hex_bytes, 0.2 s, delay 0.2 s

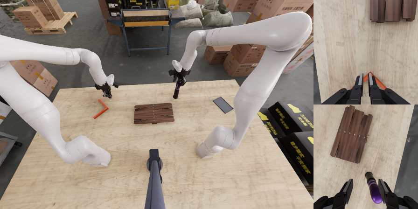R 142 590 590, -21 98 -1, -35 -6 94, 57. L -350 663 534, 0 100 0, 8 0 -100, 11. Camera 814, 0 83 56, 100 0 0

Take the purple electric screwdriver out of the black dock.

77785A8188307767C3562801800800800800800DFA
